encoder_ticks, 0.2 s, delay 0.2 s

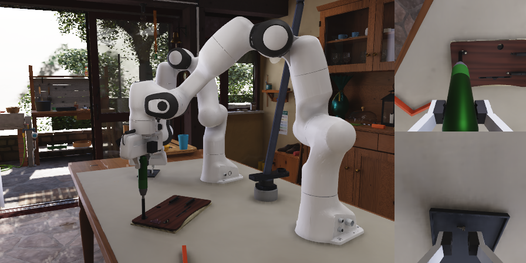R joints -45 16 4 161 -17 4 91, 347 -574 30, 1 0 -100, 90 -43 1, 18. L joints 16 15 19 119 -5 46 -15, 548 27 219, 2 -4 -100, -79 -61 0, 33. Camera 863 1145 487, -42 -90 -14, -90 43 -1
1539,2229,2090,3875,1855,2091,3089,18,2232,2214,2259,3397,1990,2566,1877,33

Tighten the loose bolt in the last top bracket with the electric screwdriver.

1546,2229,2085,3875,1853,2091,3092,18,2233,2213,2259,3398,1988,2565,1878,0
